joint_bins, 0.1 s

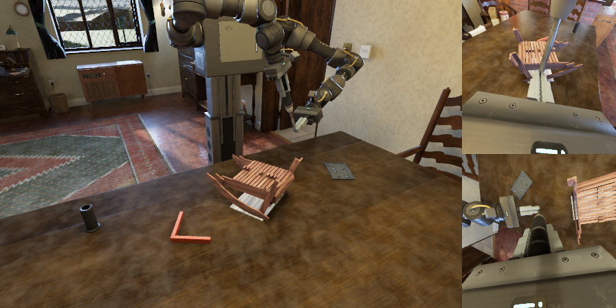R joints 107 13 -99 109 -59 9 -19, 466 22 404, 3 36 -93, 51 -81 -29, 31. L joints 51 51 -89 116 -7 -8 -133, 468 96 237, 36 -83 -42, -93 -34 -13, 2. Torso joints 870. Base. Camera 1287 -552 657, -81 34 -47, 40 92 -2

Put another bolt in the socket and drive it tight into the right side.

128 128 128 128 128 128 128 0 121 127 129 133 140 115 120 0 128 128 128 128
